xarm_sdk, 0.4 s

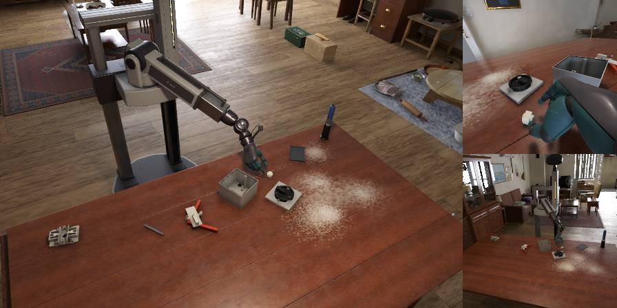R 665 355 809, 48 50 -72, 72 -69 0, 21, tips 15 20 122, 15 75 123, 6 36 87, -8 31 78, -19 32 70. Base. Camera 1603 -376 1919, -65 38 -66, 48 88 3
arm.set_servo_cartesian([664.6, 354.7, 808.8, 180.0, -44.0, 46.5])
arm.set_gripper_position(190)
arm.move_thumb(14.6, 19.8, 121.9)
arm.move_index(14.9, 74.8, 122.7)
arm.move_middle(6.3, 36.5, 87.0)
arm.move_ring(-8.5, 31.2, 78.3)
arm.move_little(-18.5, 31.9, 70.4)
base.move(0.0, 0.0, 0.0)

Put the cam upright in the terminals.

arm.set_servo_cartesian([675.3, 366.9, 782.5, 179.8, -43.9, 45.6])
arm.move_thumb(14.9, 20.5, 121.8)
arm.move_index(14.7, 75.2, 122.7)
arm.move_middle(6.3, 36.2, 86.7)
arm.move_ring(-8.5, 31.0, 78.0)
arm.move_little(-18.2, 32.1, 70.7)
